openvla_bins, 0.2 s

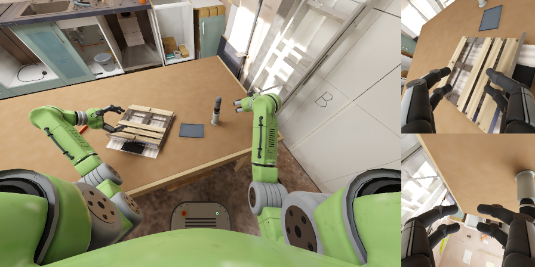R 232 -167 732, 0 -27 96, -92 38 11, 30, tips 18 -23 131, 18 23 131, -18 23 131, -18 -23 131. L -403 -71 706, 56 -5 83, 20 98 -7, 65, tips 19 41 147, 18 -40 147, -18 -41 147, -18 41 146. Base. Head 0 58. Camera 1469, 0 -53 -85

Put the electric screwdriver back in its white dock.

128 128 128 128 128 128 61 128 128 128 128 128 128 128 128 128 128 128 128 103 149 118 127 115 143 132 128 128 128 128 128 128 128 128 128 128 128 128 128 128 128 128 128
